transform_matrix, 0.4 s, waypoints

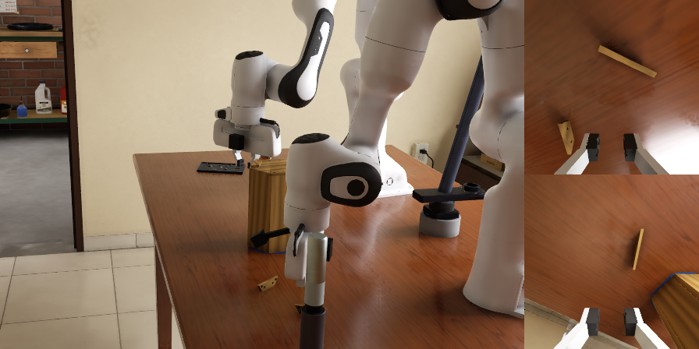R 464 -202 143, 1 1 -100, -61 79 0, 26. L 458 282 48, 0 0 -100, -49 -87 0, 26. Camera 859 1436 626, -25 -92 -29, -97 25 3
right matrix: -0.792 -0.610 0.011 0.464 -0.610 0.792 0.014 -0.202 -0.018 0.004 -1.000 0.143; gripper: 0.026
left matrix: 0.869 -0.494 0.002 0.458 -0.494 -0.869 -0.001 0.282 0.002 0.000 -1.000 0.048; gripper: 0.026

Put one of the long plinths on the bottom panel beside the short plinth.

right matrix: -0.852 -0.523 0.006 0.461 -0.523 0.852 0.000 -0.219 -0.005 -0.003 -1.000 0.071
left matrix: 0.869 -0.495 0.001 0.458 -0.495 -0.869 -0.002 0.282 0.002 0.001 -1.000 0.048
